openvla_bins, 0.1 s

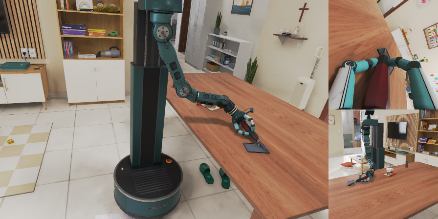R 489 126 1175, 34 67 -66, -71 -28 -64, 25, tips 0 -23 149, 17 10 148, -18 10 148. Base. Camera 627, 8 -90 -44

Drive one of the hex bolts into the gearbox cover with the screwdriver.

127 124 128 132 128 130 18 128 128 128 128 128 128 128 128 128 128 128 128
